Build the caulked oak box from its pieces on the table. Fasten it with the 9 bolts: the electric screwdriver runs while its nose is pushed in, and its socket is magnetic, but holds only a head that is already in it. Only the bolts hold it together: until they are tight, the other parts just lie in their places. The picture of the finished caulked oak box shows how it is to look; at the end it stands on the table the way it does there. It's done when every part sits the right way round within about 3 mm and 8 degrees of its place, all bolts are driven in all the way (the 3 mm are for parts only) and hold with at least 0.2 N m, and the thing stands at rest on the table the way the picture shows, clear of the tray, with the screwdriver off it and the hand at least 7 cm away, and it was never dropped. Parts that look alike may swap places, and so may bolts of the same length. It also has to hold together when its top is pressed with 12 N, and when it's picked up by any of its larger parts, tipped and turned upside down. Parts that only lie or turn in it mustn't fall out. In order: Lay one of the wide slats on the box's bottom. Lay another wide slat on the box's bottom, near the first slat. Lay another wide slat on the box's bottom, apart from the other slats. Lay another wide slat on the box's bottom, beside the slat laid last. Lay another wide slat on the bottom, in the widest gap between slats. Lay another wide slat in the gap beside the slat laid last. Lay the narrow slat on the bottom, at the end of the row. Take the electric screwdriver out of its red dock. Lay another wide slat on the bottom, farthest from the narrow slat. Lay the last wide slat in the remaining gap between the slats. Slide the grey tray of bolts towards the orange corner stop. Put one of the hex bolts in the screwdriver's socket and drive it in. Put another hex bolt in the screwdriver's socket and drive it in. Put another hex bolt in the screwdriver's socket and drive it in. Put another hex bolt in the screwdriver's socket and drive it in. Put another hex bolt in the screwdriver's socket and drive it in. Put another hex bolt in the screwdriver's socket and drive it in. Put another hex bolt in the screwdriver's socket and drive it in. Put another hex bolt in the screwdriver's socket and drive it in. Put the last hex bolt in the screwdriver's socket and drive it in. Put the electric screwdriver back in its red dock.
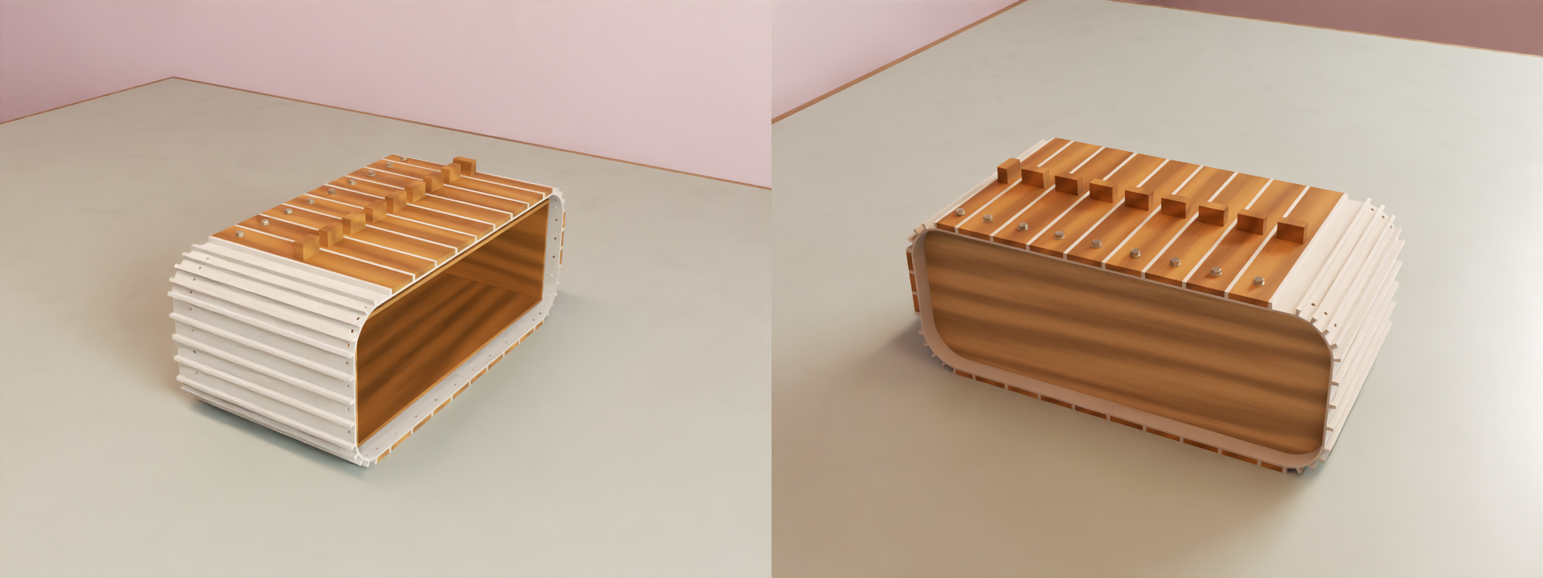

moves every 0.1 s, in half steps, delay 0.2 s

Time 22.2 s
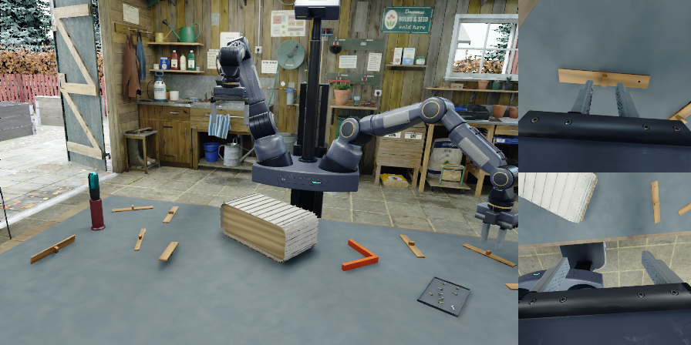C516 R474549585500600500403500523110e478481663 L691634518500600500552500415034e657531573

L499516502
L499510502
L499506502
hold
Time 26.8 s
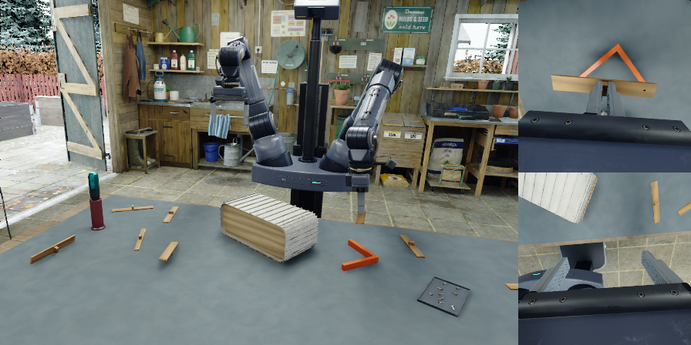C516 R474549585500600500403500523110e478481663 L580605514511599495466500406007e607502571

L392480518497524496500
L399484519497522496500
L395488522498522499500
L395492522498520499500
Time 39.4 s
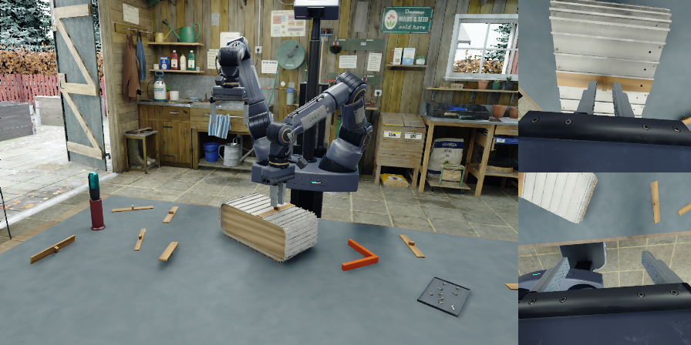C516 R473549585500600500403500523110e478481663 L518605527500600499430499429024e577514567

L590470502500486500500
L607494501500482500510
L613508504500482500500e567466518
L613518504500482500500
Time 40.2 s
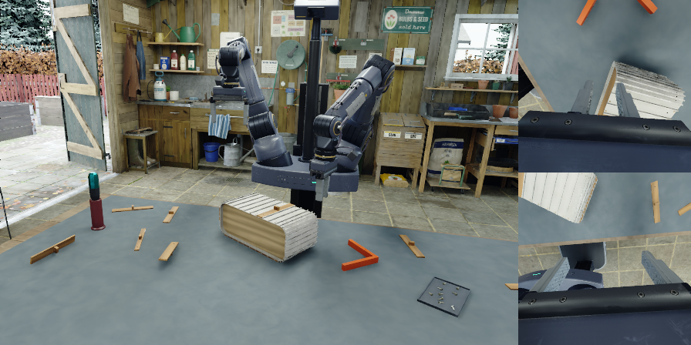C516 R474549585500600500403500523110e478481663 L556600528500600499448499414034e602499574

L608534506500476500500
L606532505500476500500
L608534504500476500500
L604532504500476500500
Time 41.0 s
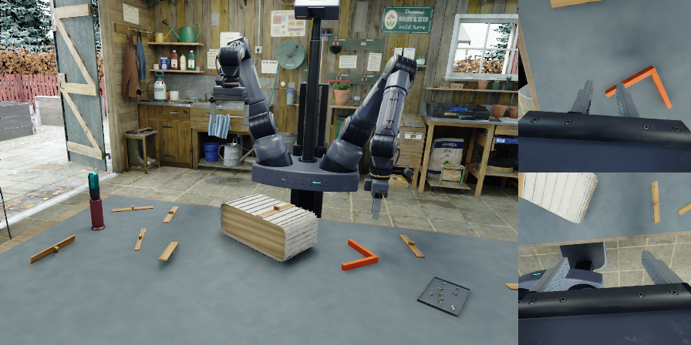C516 R474549585500600500403500523110e478481663 L604616530501600500483500401034e624499578

L604542509500482500500
L592540505498484499500
L578538503498486499500
L552532502500492500500
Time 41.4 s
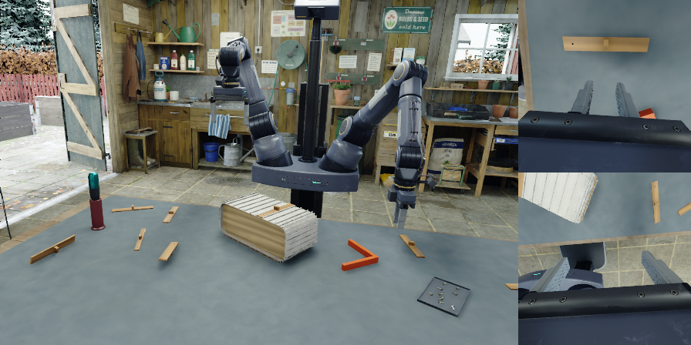C516 R474549585500600500403500523110e478481663 L623624531500600500495500400034e631502577

L530526503
L513516501
L504508502
hold
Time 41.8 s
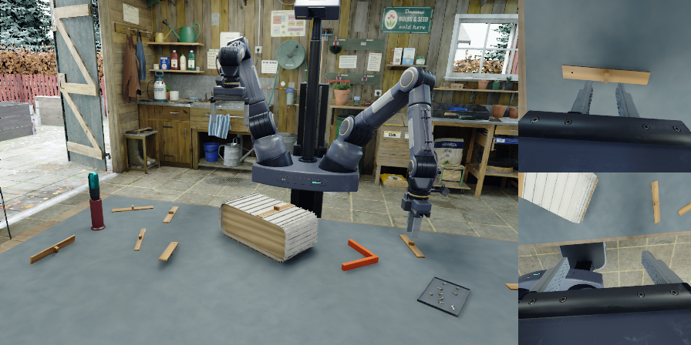C516 R474549585500600500403500523110e478481663 L633631532500600500500500400034e637507575

hold
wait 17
L502502501
L502512501
L501520498
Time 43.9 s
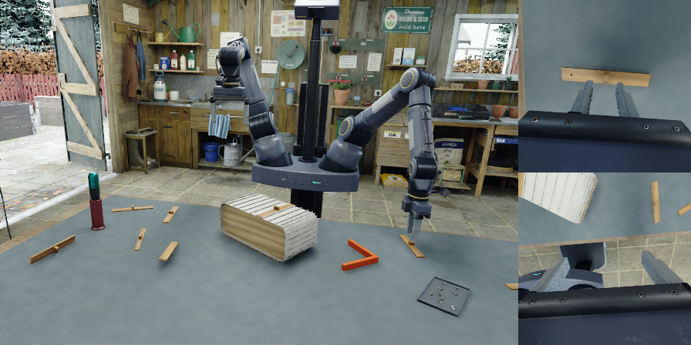C516 R474549585500600500403500523110e478481663 L633632531500600500500500400034e637508574

L501526498500498500500
L501526498
L499520502
L501514503498500499500
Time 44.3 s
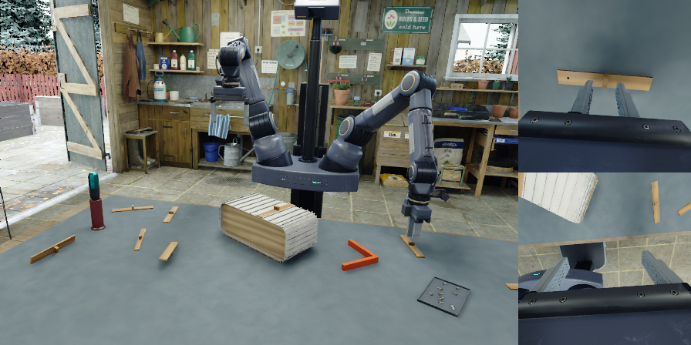C516 R474549585500600500403500523110e478481663 L633637531500600500500500400034e637512571

L501510503
L499506502
L499502502
hold
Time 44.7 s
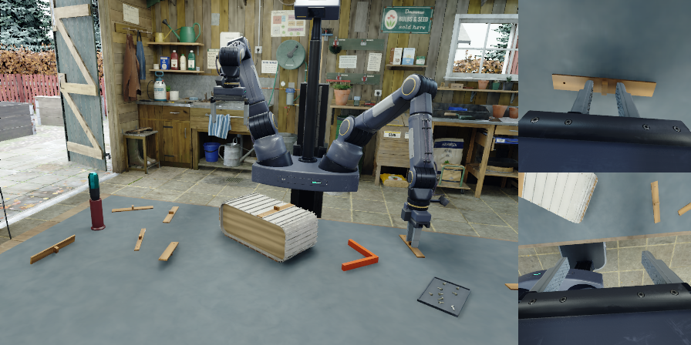C516 R474549585500600500403500523110e478481663 L633640531500600499500499400034e637513570

L501498503500500500466
hold
hold
hold
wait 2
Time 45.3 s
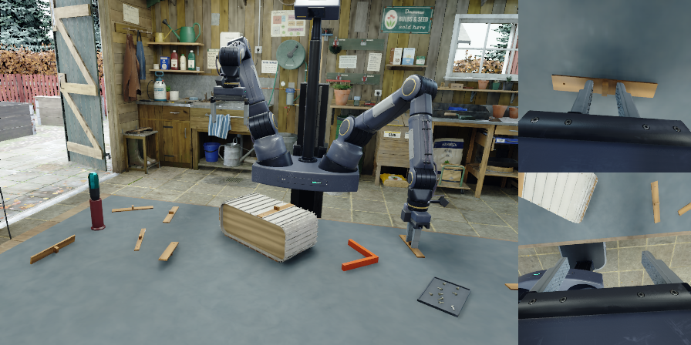C516 R474549585500600500403500523110e478481663 L633640531500600500500500400034e637513570

hold
hold
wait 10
L497492501
L493480501
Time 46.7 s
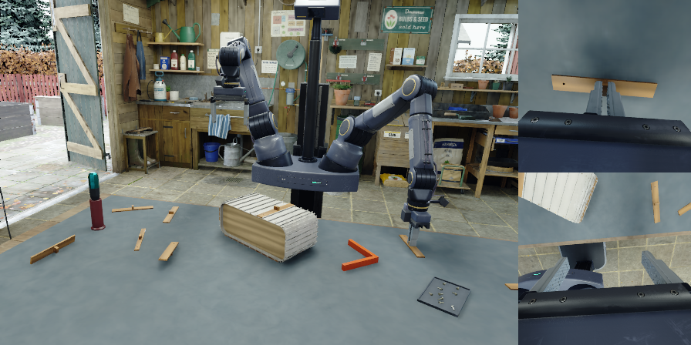C516 R474549585500600500403500523110e478481663 L633640531500600499500499400007e637513570

L479464503500492500500
L457450507500482500500
L435444507499470502500
L418444510501462503500
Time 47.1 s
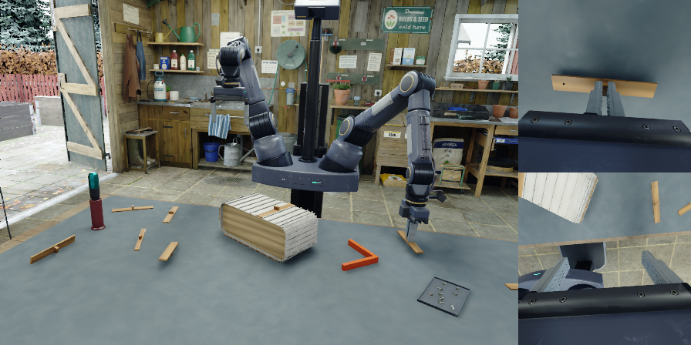C516 R474549585500600501403500523110e478481663 L630635531501600499505499400007e636510572

L411446511500456504500
L408448512500452504500
L408452512498450504500
L409456511498448504500
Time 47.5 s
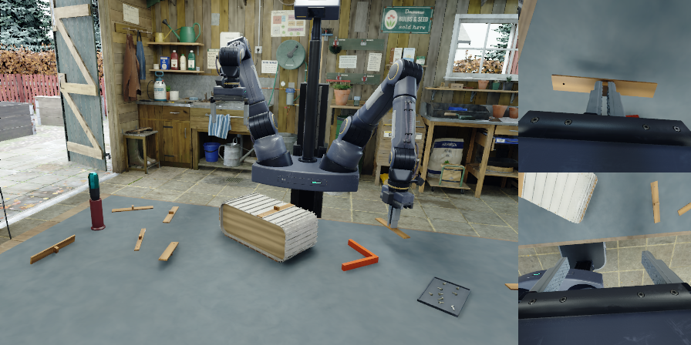C516 R474549585500600501403500523110e478481663 L613623533499600499533499406007e626501576

L409458511498446504500e437470521
L413460512498444504500
L413460510496444503500
L416462509496444503500
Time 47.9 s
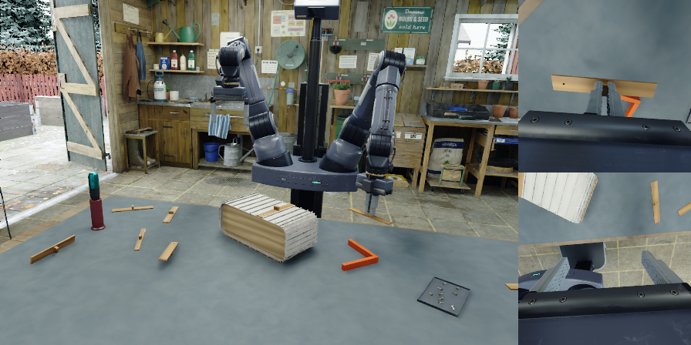C516 R474549585500600501403500523110e478481663 L591613535498600496571499429007e610492582

L414464509496444503500
L415466507496444503500
L413468506496444503500
L412470503495444502500
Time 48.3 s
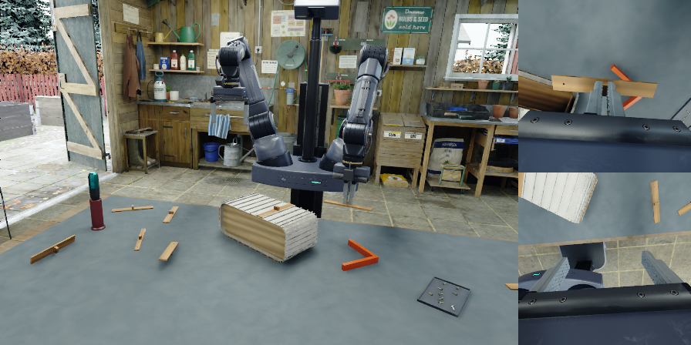C516 R474549585500600501403500523110e478481663 L575606536498600493591499460007e600489587

L409470502496442500500
L407468501496442500500
L408470499496444500500
L409476497496446500500
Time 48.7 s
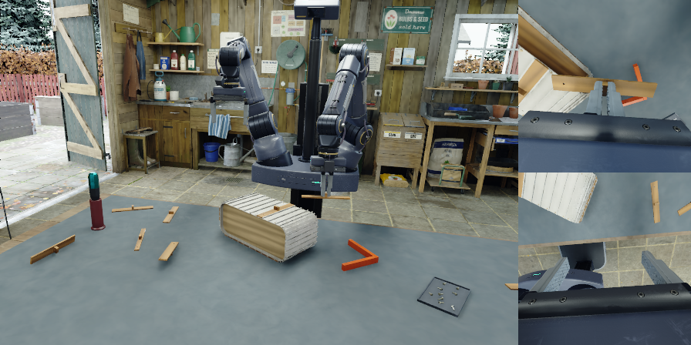C516 R474549585500600501403500523110e478481663 L556600536502599490600498501007e585488593

L407482496496448500500
L405486495496450500500
L407494492496454500500
L408506488498456499500
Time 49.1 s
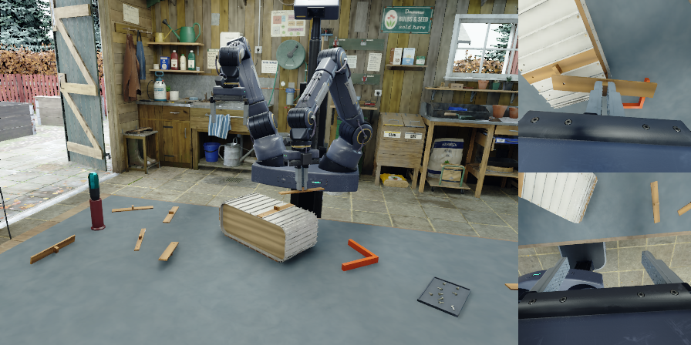C516 R473549585500600500403500523110e478481663 L535595535507599488592498540007e567492599

L419520484498460499500
L440534483497470501500
L464538488497480501500
L485532495
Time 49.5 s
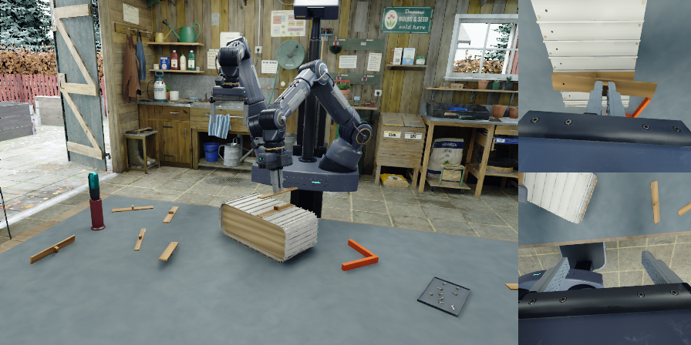C516 R473549585500600500403500523110e478481663 L517598532513599489575498567007e551504599

L498518499
L502506501
L502500501500500500500
hold
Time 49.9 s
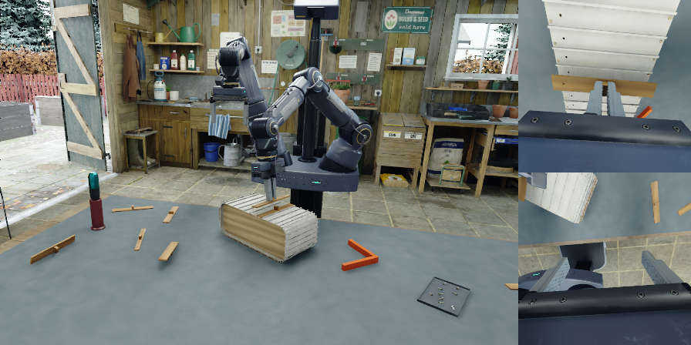C516 R473549585500600500403500523110e478481663 L513604531513599489570499571007e546510596

hold
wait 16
L502500501
L501508503
L501516503497500501500
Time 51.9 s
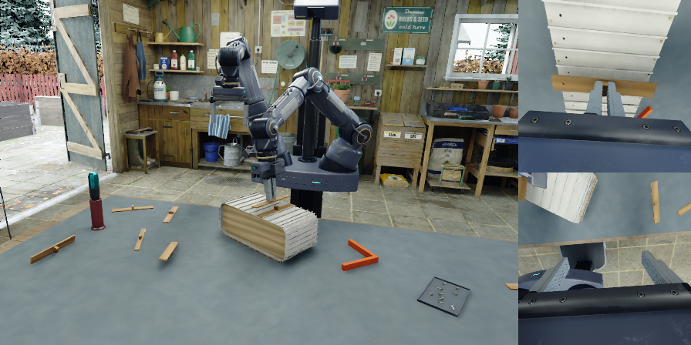C516 R473549585500600500403500523110e478481663 L513604531513599489570498571007e546511596

L501518503
L501516503
L501512503
L502508501
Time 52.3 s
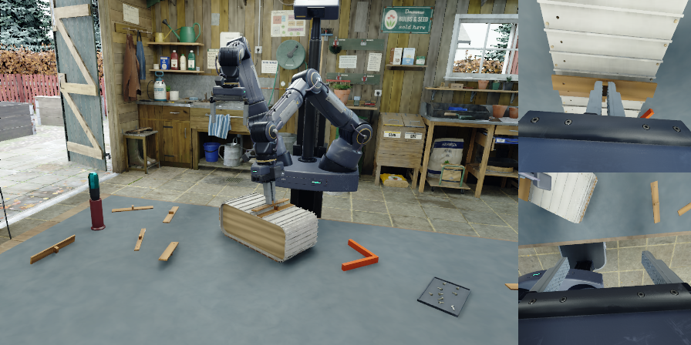C516 R473549585500600500403500523110e478481663 L513607531513598488570499571007e545512596

L501504503
hold
L500498504
L499498506
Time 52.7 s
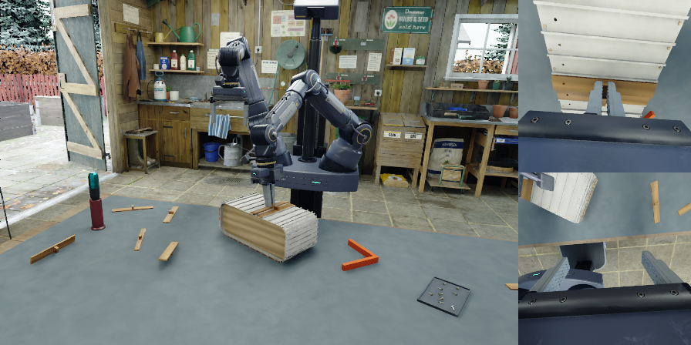C516 R473549585500600500403500523110e478481663 L513609531513598488570499571007e544513596

L500498504503500504500
L500500504507500508500e509498491
L500500504512500512500
L501500503513500515500
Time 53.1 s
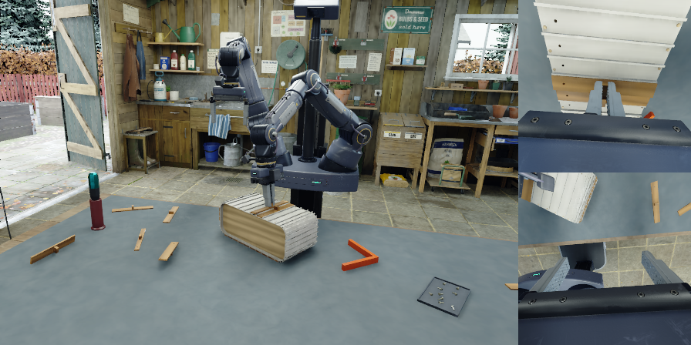C516 R473549585500600500403500523110e478481663 L512609531512599489570499571007e544512596

L501502503513500515500
L501502503512500512500
L501502503
L501504503
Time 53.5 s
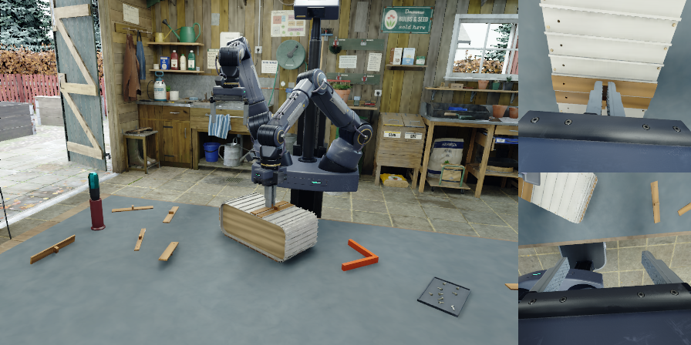C516 R473549585500600500403500523110e478481663 L512609531502600498570500571007e549511591

hold
hold
hold
hold
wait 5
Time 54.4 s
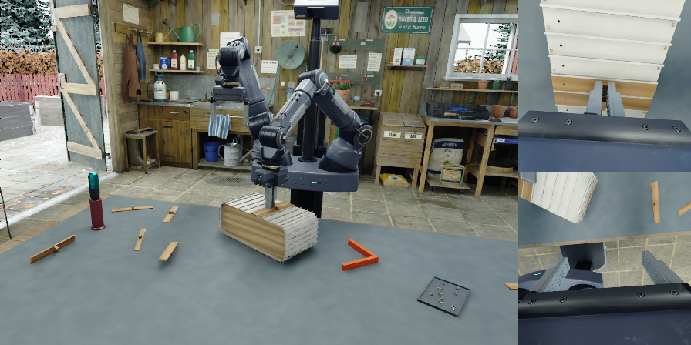C516 R473549585500600500403500523110e478481663 L512610531501600500570499571007e550511589

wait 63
L501500503500500500517
hold
hold
hold
hold
hold
hold
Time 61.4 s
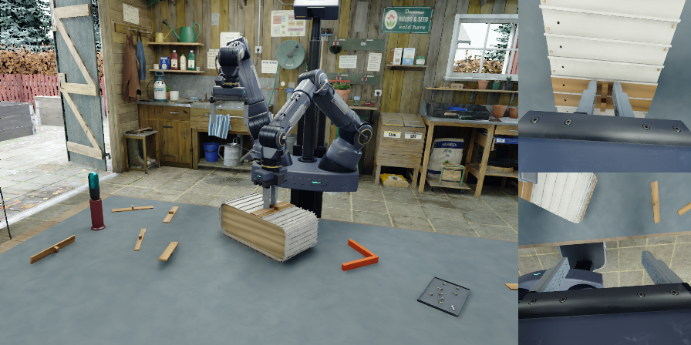C516 R473549585500600500403500523110e478481663 L512610532501600500570499571024e550512589

R498490504 L503492499
R489482504 L502484501
R466494506500498500500 L504474502
R441516508500494500460 L504466502
R427538510500492500460 L519454502
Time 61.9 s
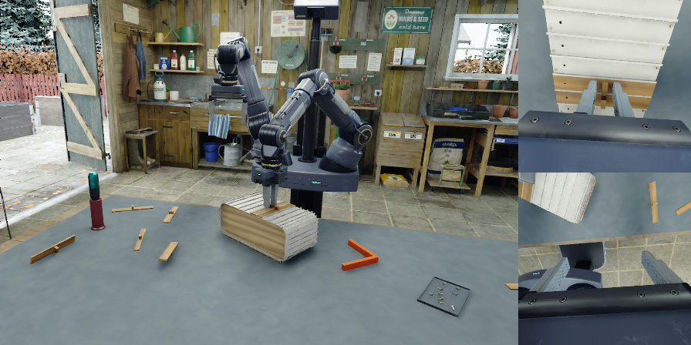C516 R471547585500600500403500522110e478481663 L512608532501600500570499571024e550511589

R422552510499490502460 L541444502
R420560511499490502460 L568446501
R420562511499488502460 L588456501502500501500
R420566511499486502460 L600464498
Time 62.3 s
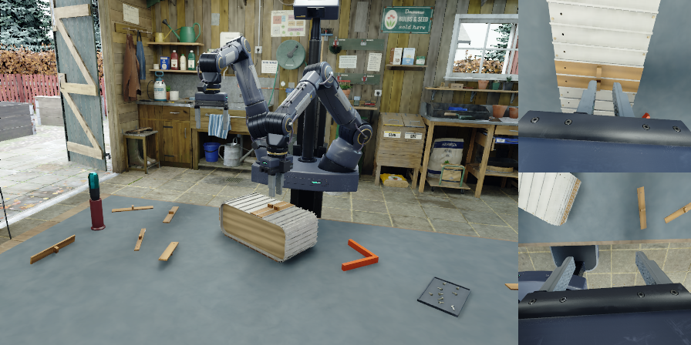C516 R455556587500600500401500516085e478481661 L518598532501600500570500571024e554505592

R422566510499486502464 L605470498
R423562508500486500500 L606476501
R421560508499486502500 L607480501
R419564509499486502500 L610480501
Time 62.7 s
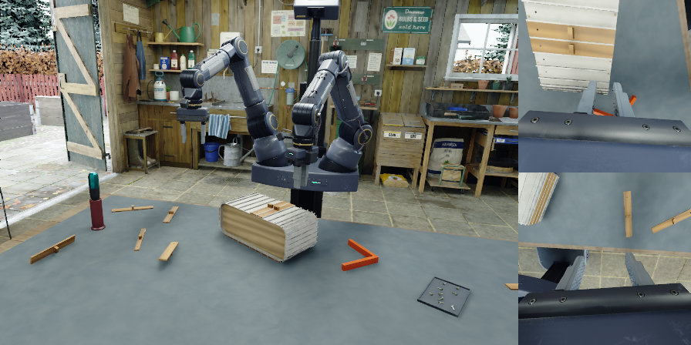C516 R438571589500600500400500507053e475482653 L539591531500600501570500571024e567495594

R423566508499486502500 L609482498
R424570511499486502500 L609484498501500498500
R426568512499484502500 L610486501e549484508
R426568512499484502500 L610484501
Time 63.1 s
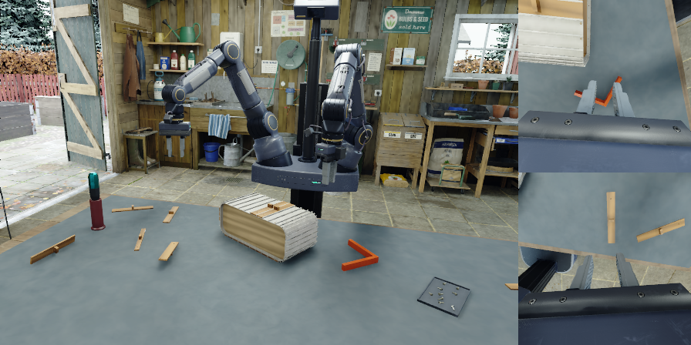C516 R420585590500600500400500496034e467486643 L561587531500600501570499571024e581488595

R426566512499486502500 L608484500
R429564511499486502500 L607486497
R430562509497486501500 L602486499
R430564509498486499500 L593486499
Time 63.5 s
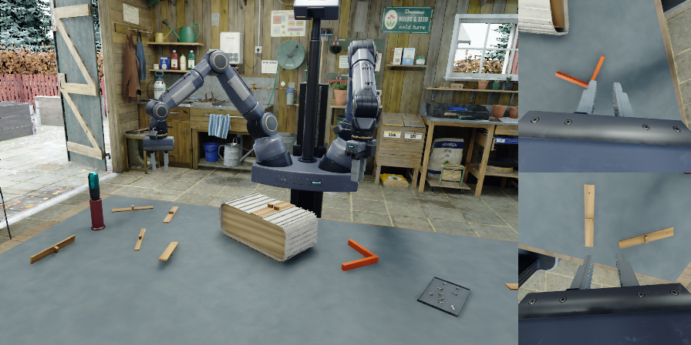C516 R404600593500600500401500485034e456495634 L585584531500600501570499571024e593484597

R431566512500488500500 L578488503
R430570509499488502500 L556490502
R432568508499490502500 L534494503
R439564509499492502500 L519496502
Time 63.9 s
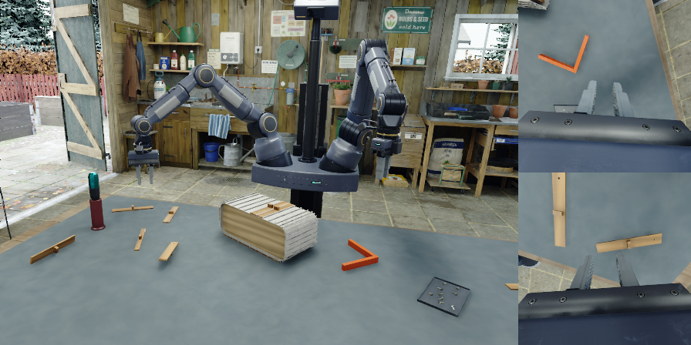C516 R389615595500600500403500475034e444509630 L603582530500600501570499571024e603483598

R451556506499494502500 L508498502
R470540504499496502500
R486526502
R497510501
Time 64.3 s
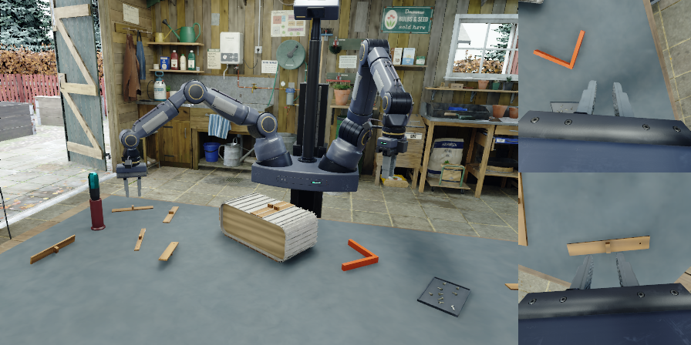C516 R376628596500600500405500469034e435524627 L606581531501600501570499571024e605483599

hold
hold
hold
hold
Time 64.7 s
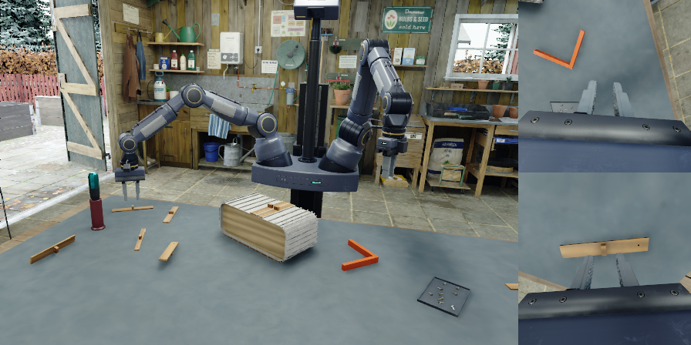C516 R375631596500600500405499469034e433528627 L606581530501600501570499571024e605483599

R502498501
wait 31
R502498501
R503508499
R504518497
R504524497
R505522498500498500500
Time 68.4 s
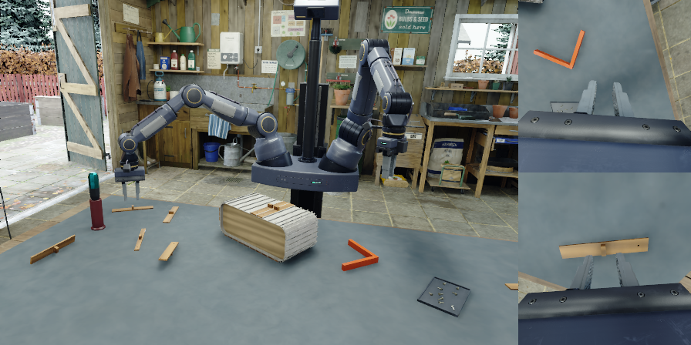C516 R375631596499600500405499469034e433529627 L606581530501600501570499571024e605483599

R505522498
R503516499
R502510501
R502506501
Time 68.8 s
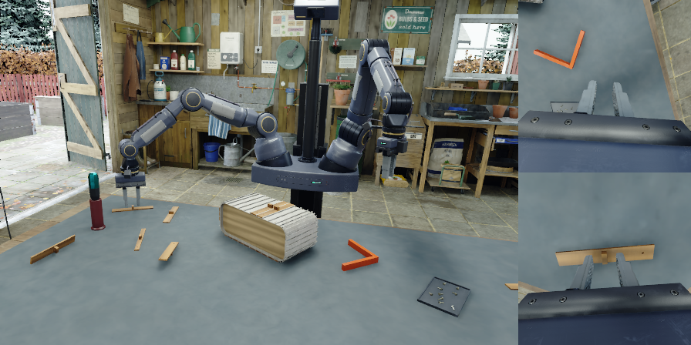C516 R376637595500600500405500468034e432532626 L606581530501600501570499571024e605483599

hold
hold
R502498501499500502466
hold
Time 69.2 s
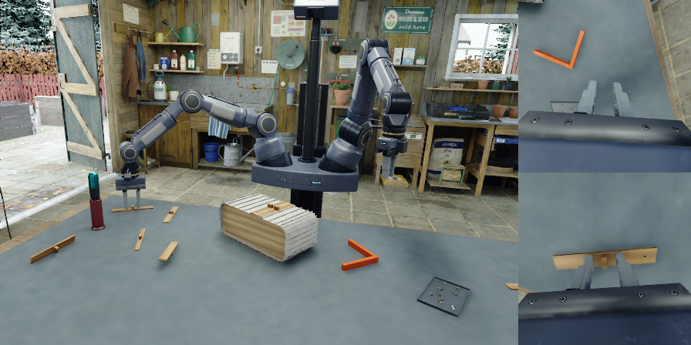C516 R376639595500600500405500468034e432534625 L606581530501600501570499571024e605483599

hold
hold
hold
hold
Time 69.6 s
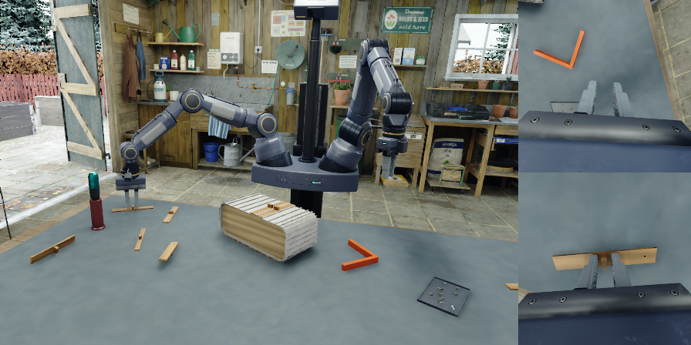C516 R376639595499600500405499468013e432533625 L606581530501600501570499571024e605483599

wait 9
R504490502
R509478500
R523464493
R545452484500496500500
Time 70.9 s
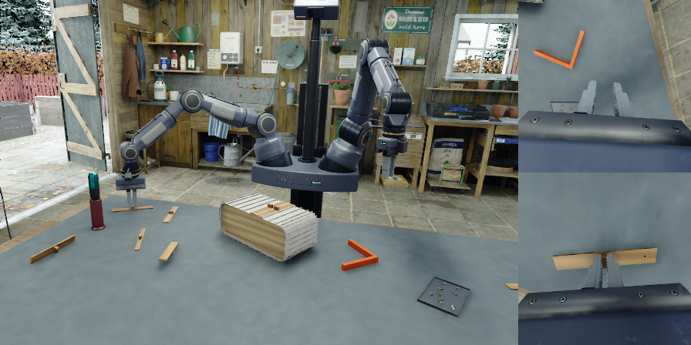C516 R376638595499600500405499468007e432533625 L606581530501600501570499571024e605483599

R567446474498494499500 L504500502
R586446467496492498500
R591452465497490496500
R595454462497490496500
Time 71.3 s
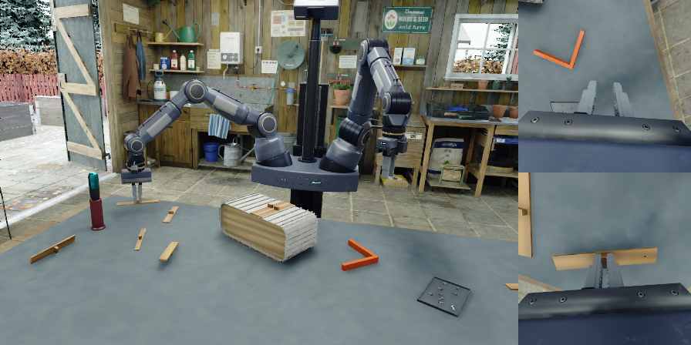C516 R387628590499600498406498465007e439518625 L606581530501600501570499571024e605483599

R597458461496490498500
R602460461496488498500
R601464463497488496500
R599464462497488496500
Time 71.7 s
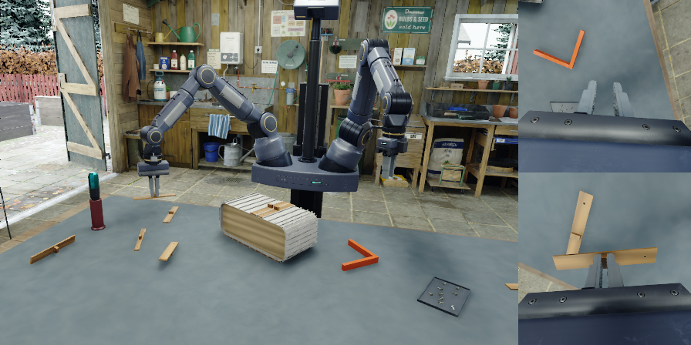C516 R405620583500600496409499459007e446508626 L606581530501600501570499571024e605483599

R597466461495488497500
R598464460495486497500
R601464459495486496500
R600466461497488496500
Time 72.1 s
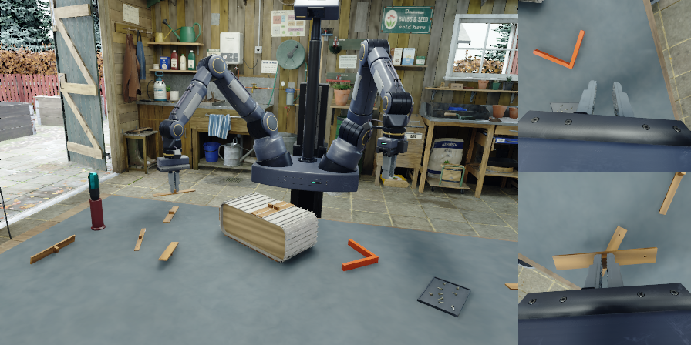C516 R426613575502600493413499451007e455499626 L606581530501600501570499571024e605483599

R599468462497488496500
R600466461495486497500
R599470458495488496500
R602474457497488496500
